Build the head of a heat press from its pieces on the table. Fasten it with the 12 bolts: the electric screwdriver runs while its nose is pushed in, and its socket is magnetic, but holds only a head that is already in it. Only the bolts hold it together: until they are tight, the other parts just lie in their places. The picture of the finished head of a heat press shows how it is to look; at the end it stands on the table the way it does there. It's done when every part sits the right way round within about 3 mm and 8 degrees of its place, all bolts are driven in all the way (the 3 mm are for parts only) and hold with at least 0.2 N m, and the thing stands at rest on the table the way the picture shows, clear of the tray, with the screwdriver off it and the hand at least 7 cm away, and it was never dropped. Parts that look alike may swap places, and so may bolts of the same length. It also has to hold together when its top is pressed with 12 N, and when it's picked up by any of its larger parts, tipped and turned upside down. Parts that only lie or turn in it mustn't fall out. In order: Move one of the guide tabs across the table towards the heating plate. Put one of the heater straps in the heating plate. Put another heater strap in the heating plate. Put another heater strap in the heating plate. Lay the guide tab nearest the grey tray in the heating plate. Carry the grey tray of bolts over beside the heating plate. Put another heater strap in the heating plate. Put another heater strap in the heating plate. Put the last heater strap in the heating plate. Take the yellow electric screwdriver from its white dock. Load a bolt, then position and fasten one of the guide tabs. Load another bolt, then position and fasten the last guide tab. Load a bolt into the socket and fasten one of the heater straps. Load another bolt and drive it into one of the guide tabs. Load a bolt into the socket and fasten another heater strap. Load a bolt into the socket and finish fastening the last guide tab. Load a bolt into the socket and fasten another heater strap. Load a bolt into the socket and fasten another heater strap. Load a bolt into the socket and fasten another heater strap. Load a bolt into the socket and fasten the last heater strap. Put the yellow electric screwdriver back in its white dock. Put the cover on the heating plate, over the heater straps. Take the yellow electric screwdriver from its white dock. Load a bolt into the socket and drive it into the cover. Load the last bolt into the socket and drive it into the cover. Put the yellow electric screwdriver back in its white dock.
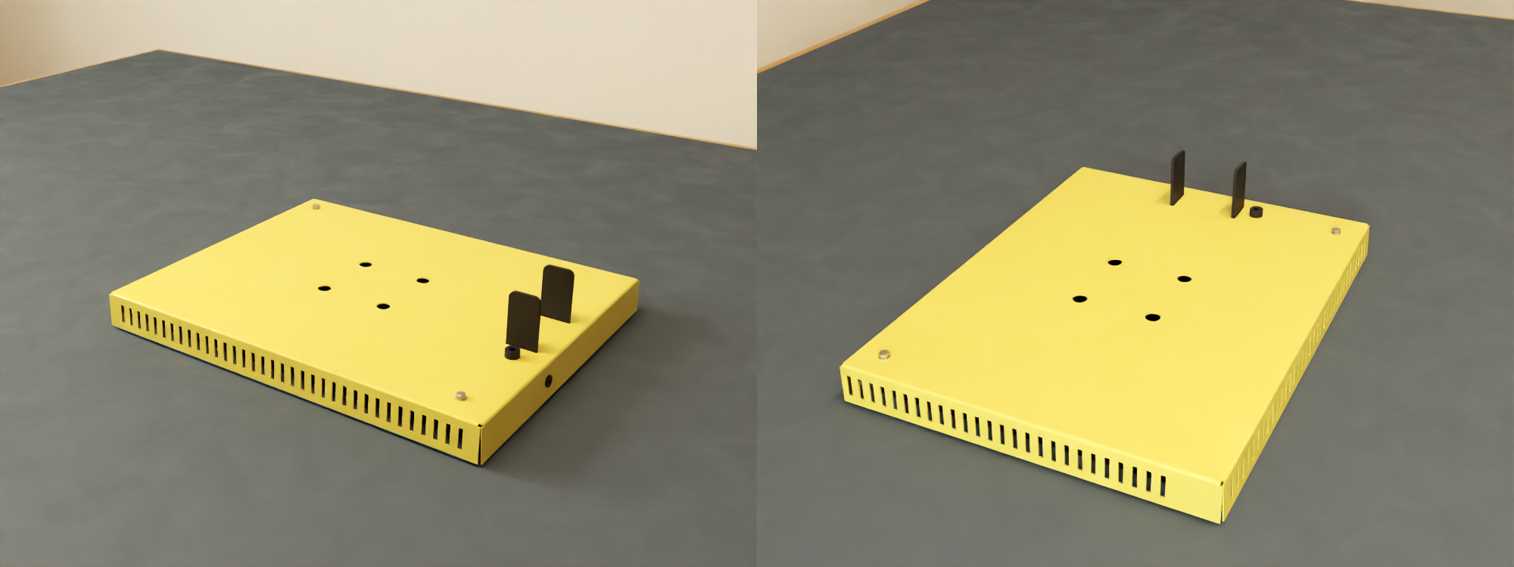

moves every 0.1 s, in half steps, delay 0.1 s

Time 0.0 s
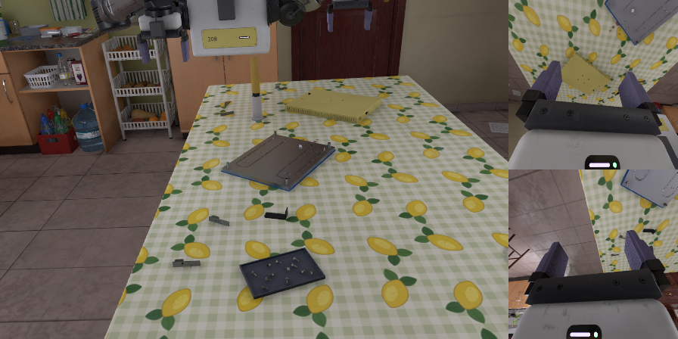C527 R444555524501600500600499496094e393531583 L570550568500600501400500504094e608494639

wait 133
R500492500 L500492500
R500478500e500478500 L500478500e500478500
R500462500e500460500 L500462500e500458500
R501448498e498446499 L501448498e501444498
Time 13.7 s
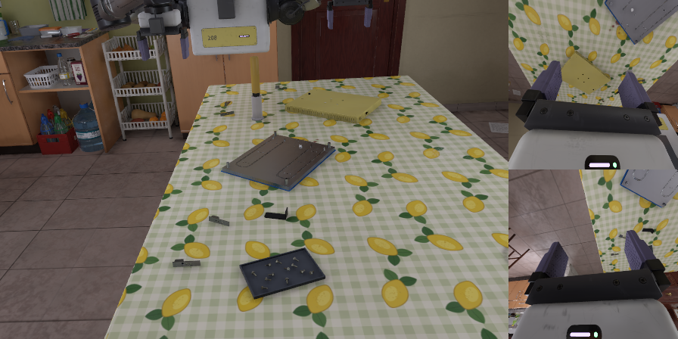C527 R444552524501600500600499496094e393529583 L570546568500600501400500504094e607493639

R500444500e498442499 L500444500e501440498
R500438500e498438499 L500438500e503436499
R500440500e498438499 L500440500e504436498
R500446500e499446497 L500446500e508442495
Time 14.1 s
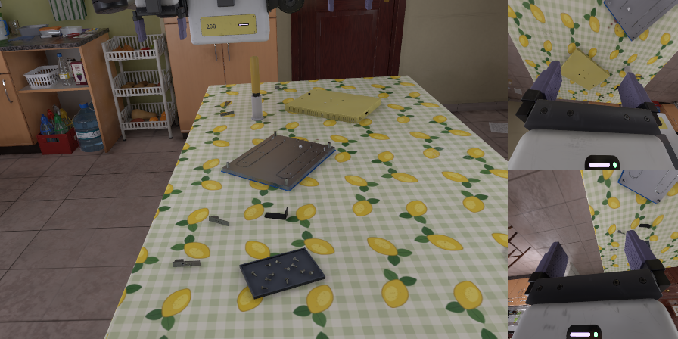C527 R444540524501600500600499496094e393517584 L570534568500600501400500504094e607481640

R500458500e498458496 L500458500e510452495
R500474500 L500474500e510466495
hold
hold
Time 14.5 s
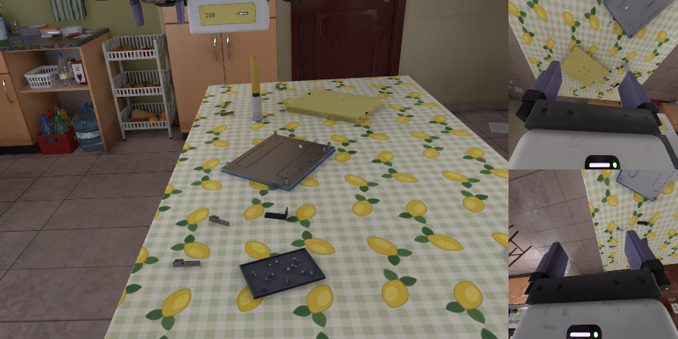C527 R444532524501600500600499496094e393507584 L570527568500600501400500504094e607472640

hold
hold
hold
hold
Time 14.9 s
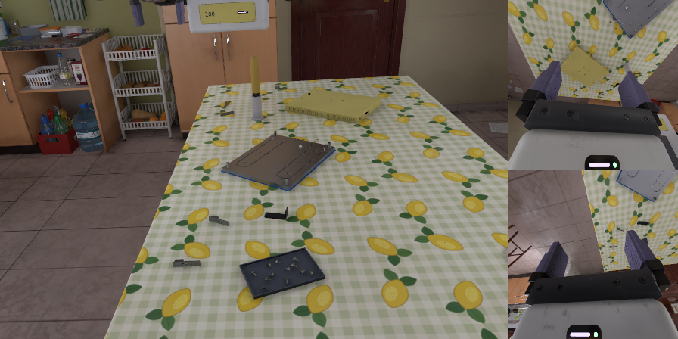C527 R444533524501600500600499496094e393507584 L570527568500600501400500504094e607471639

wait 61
R502500501
R504500500500502496500
R511502502499504490500
R517502503499508486500
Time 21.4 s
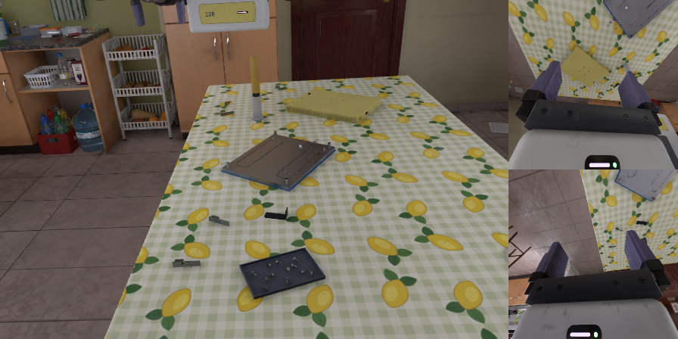C527 R445532524503600500600497495094e393507584 L570527568500600501400500504094e607471639

R523502505500510481500e489504503
R532502505501512475500e486500503
R535500507503516469500e484502504
R540496510506520464500e478504505
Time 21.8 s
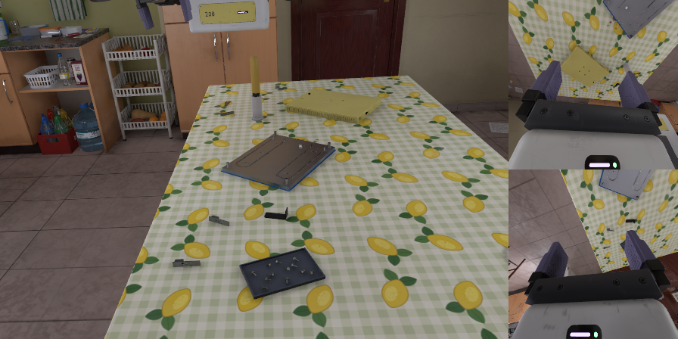C527 R449533525515599499598485489094e390508584 L570527568500600501400500504094e607471639

R543492514509524461500e477506507
R549482516513526456500e475504506
R551480519518530450500e471510508
R552468522523534446500e468506511
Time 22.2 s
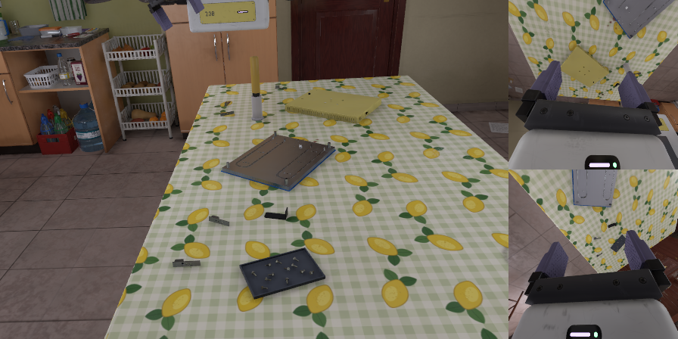C527 R460530528546589500585457469094e386509585 L570526568500600501400500504094e608471639

R548462522531538444500e468510511
R546448521538540441500e467506513
R541442518546542439500e466508514
R533434515554544437500e465510516
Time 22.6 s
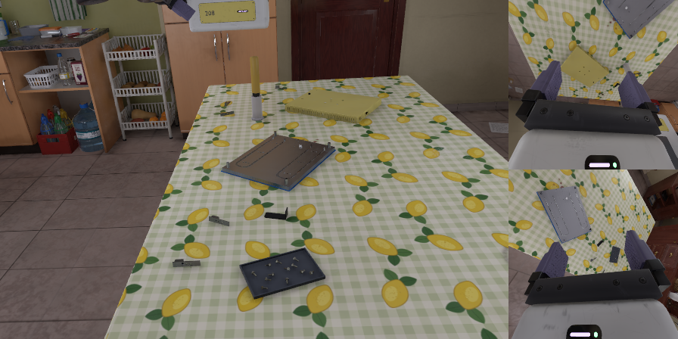C527 R469522531574568501555441441094e379510588 L570527568500600501400500504094e608471639

R522428511563544435500e462512517
R508426502572544436500e460512520
R496428495580544434500e460510520
R482434487586544435500
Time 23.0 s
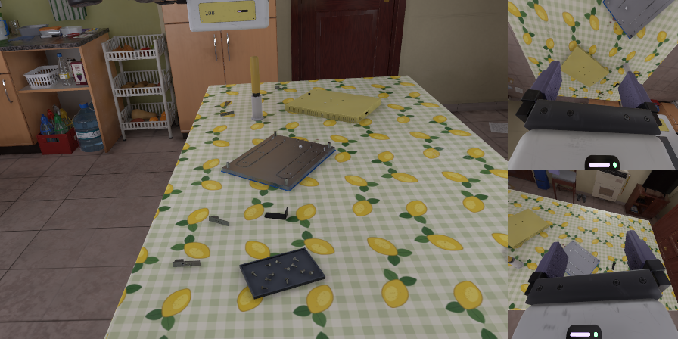C527 R474508533596529495507461408094e372512591 L570526568500600501400500504094e608470639

R467440478591542434500e459510525
R454458468599542433500
R444474461600540435500
R436492459602540436500
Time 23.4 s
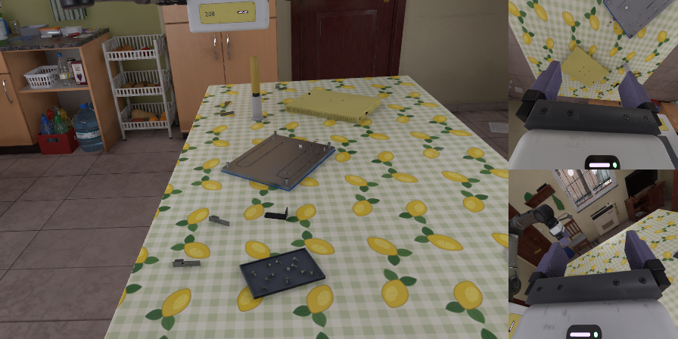C527 R466495527594491467473541413094e363514596 L570527568500600501400500504094e608471639

R429516459605540435500
R425538466606540438500
R422560474604542439500
R422578486602544443500e465514530
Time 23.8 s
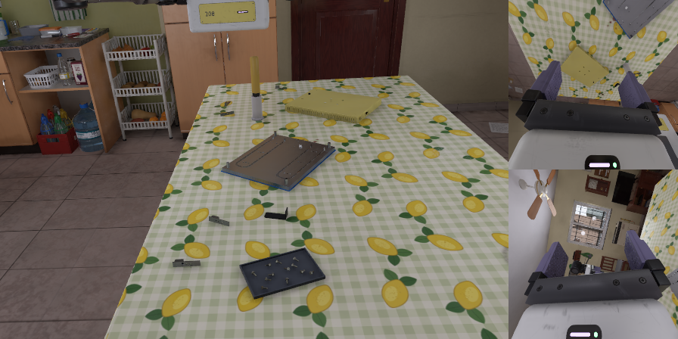C527 R451500519574491433489596475094e356515602 L570527568500600501400500504094e608471639

R423596500600546446500
R427606517598546450500e470510531
R431610533594548456500
R434610551591550462500
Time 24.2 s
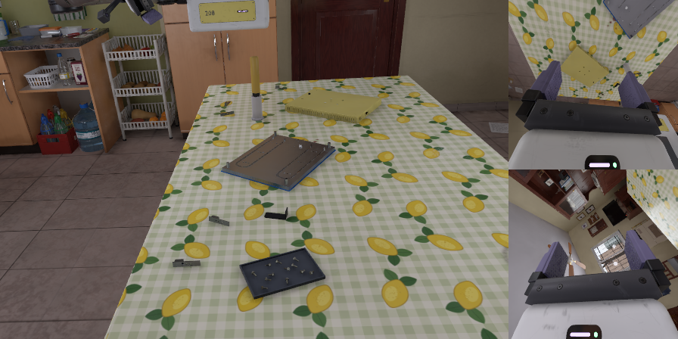C527 R437518520552518417525590536094e348518609 L570527568500600501400500504094e608471639

R439610566589550469500
R444606581583548475500e476500528
R448596590577548481500 Le500502500
R453584598573546488500
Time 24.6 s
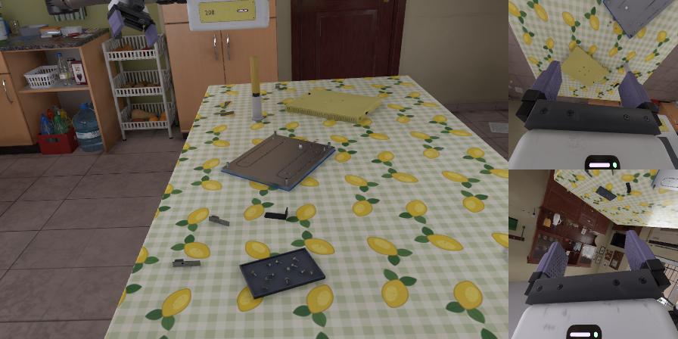C527 R422543537531564430565539564094e343520615 L570526568500600501400500504094e608470639

R455574601569542495500
R459558602561540500500
R464550598556536504500
R467538592551532505500
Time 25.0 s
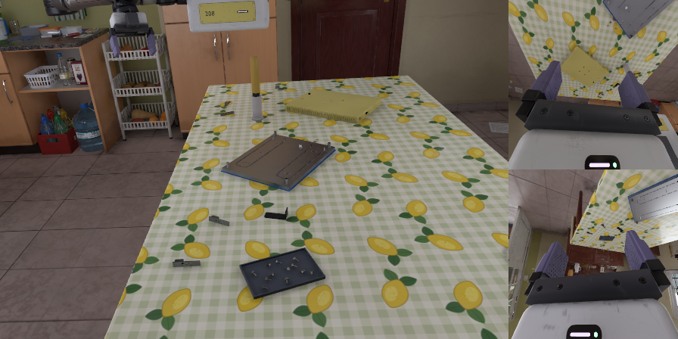C527 R413558558516590459585508552094e339521621 L570527568500600501400500504094e608471639

R470528585545528506500
R473520575537524508500
R478514564530518509500
R482510552525514508500
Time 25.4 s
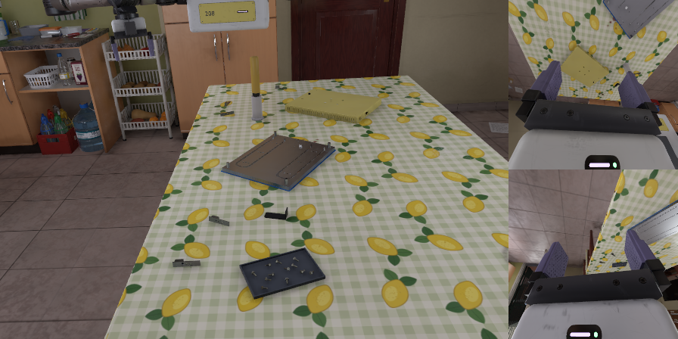C527 R407563576506599486594499535094e336521625 L570527568500600501400500504094e608471639

R485506540520512505500
R490502529514508504500
R494502517510504503500
hold
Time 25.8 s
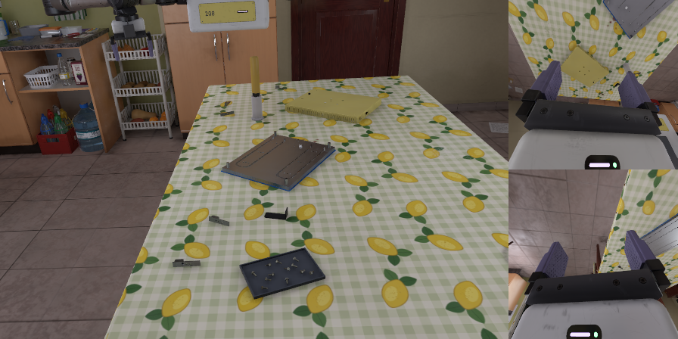C527 R405565583502600498596499528094e335521627 L570527568500600501400500504094e608471639

R500500500
hold
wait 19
L503502502
L510502503499500502500
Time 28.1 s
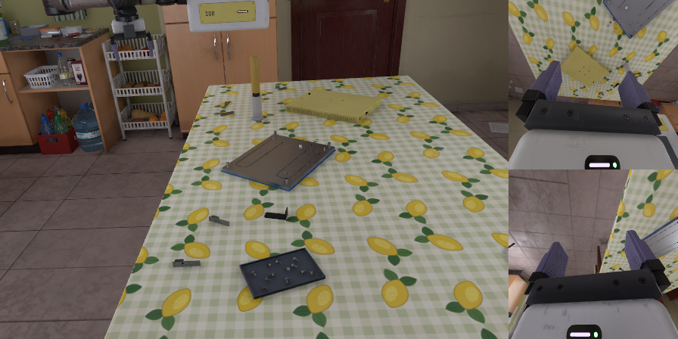C527 R404565584501600500596499527094e335521627 L570527568500600501400500504094e608471639

L516504508497498505500
L523506509498498508500e519514523
L528510512498500508500
L531512514497500510500e523522532
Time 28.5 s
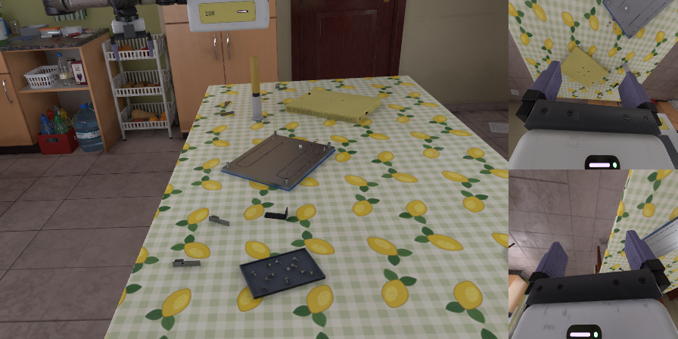C527 R404565584501600500596499527094e335521627 L573528569497600499400497503094e610473642

L532518517495500511500
L531522519494500513500e528538538
L528528519495500516500e530544539
L525534520494502517500e531552538
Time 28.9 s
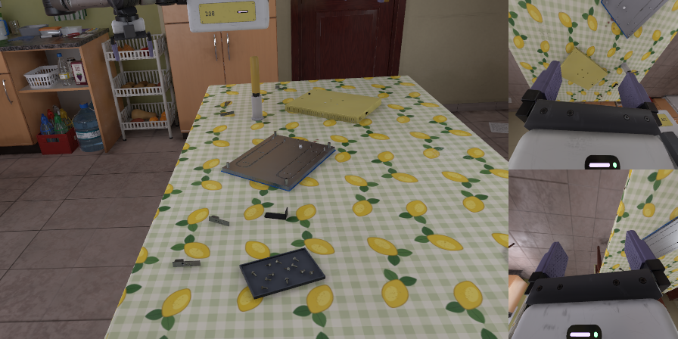C527 R404565584501600500596499527094e335521627 L580532573487599496401487504094e616480649

L519540519493506519500e532564536
L511544516491508523500e530572532
L499550513490510524500
L486554508490514524500e525586517
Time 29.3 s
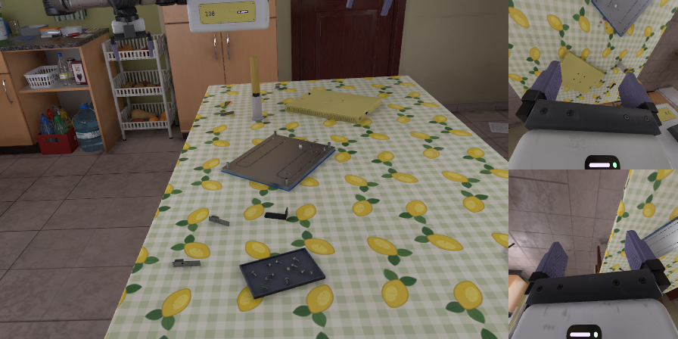C527 R404565584501600500596499527094e335521627 L584540577472596491404473509094e623493657

L470556503489516526500
L456556499488520528500e513592498
L439554493488524528500
L423548488486528527500e500602469
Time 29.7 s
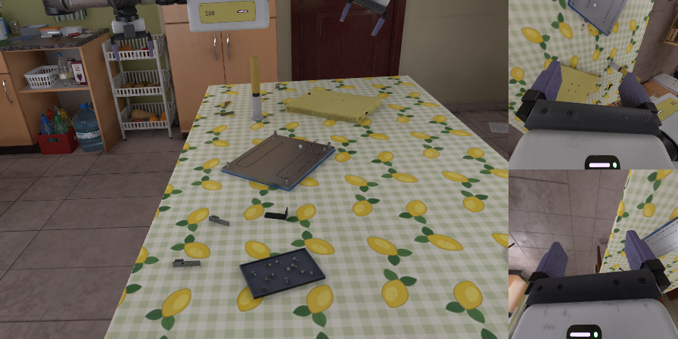C527 R404565584501600500596499527094e335521627 L577552577453587489413456524094e627512659

L406542485483532527500e492596460
L391534483481536528500e484590446
L377524484480540525500e476584432
L367512488479542523500e468572422
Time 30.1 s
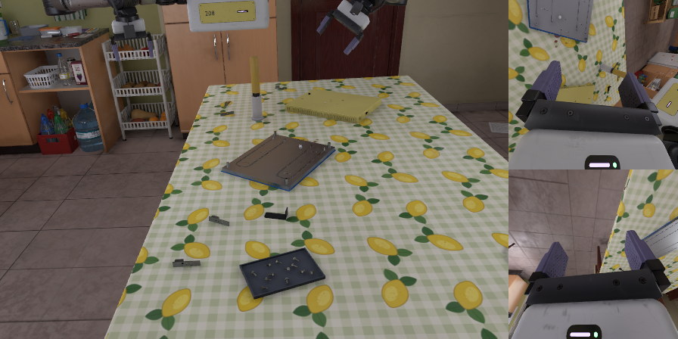C527 R404565584501600500596499527094e335521627 L559560574436577492429446546094e625533651

L357502493478544522500e460560412
L353494500476546520500e452548405
L352486509474548517500e445534401
L356480518473550514500e440518398
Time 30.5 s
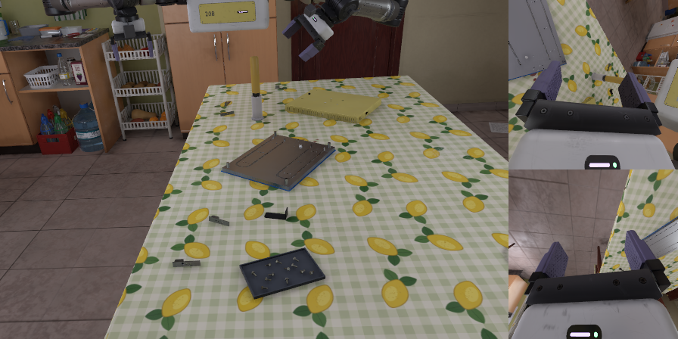C527 R404565584501600500596499527094e335521627 L526561573423564505461448576094e617546633

L359478529472550511500e436504398
L367476539474550508500e431492402
L376476547474548505500e428478407
L387480551473548502500e427468412
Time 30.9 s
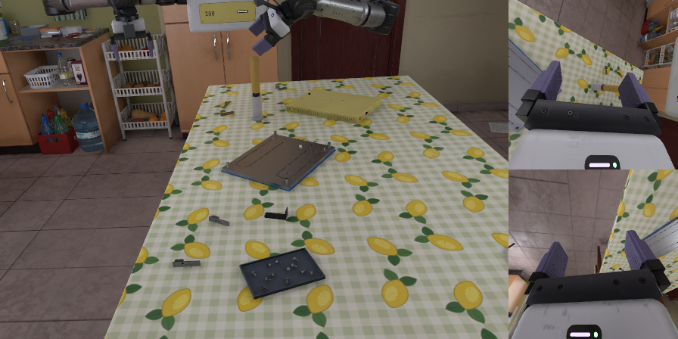C527 R404564584501600500596499527094e335521627 L497556579424561521496463593094e603547611

L400486557474546501500e428460419
L414490560475546499500e429452429
L426496560476542497500e430446439
L437500558477540495500e432444447
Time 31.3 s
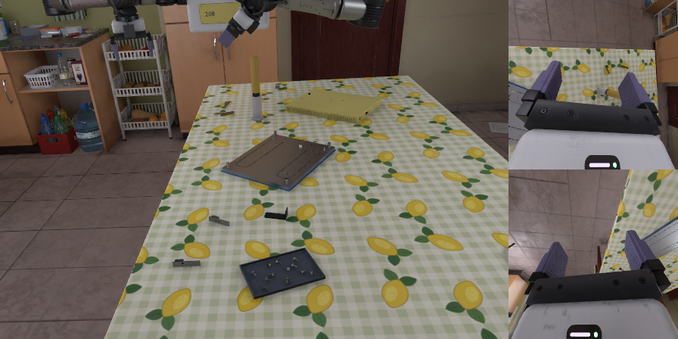C527 R404565584501600500596499527094e335521627 L478553590432566532524479595094e588539594

L449506553478538494500e435444453
Re499496502 L459508548479534492500e440444464
L469510544482530491500e445446471
Re500492500 L476510539484526492500e451446477
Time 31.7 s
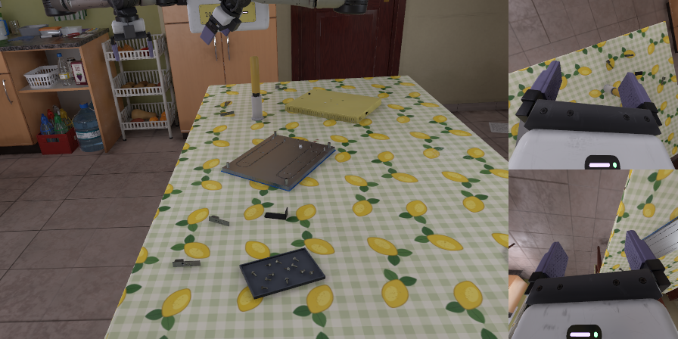C527 R404565584501600500596499527094e335522627 L467555601445574538549492587094e574528584

L483518532485524493500e458456481
L488514528488520493500e462462486
Re500500500 L492506521490516494500
L495510516491512495500e475474494
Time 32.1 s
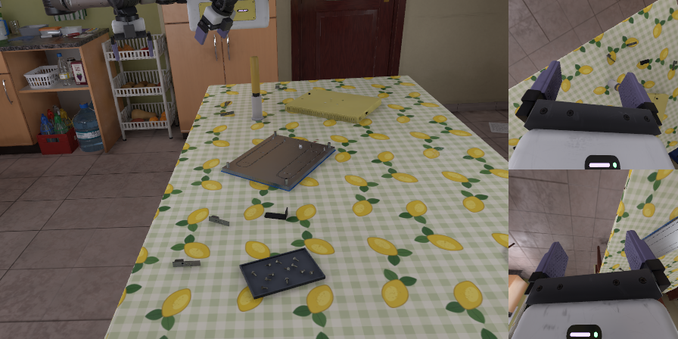C527 R404565584501600500596499527094e335521627 L462558609457582538565499576094e564518580

L495504511493508496500
L499506506497504498500
L501502503498502499500
hold
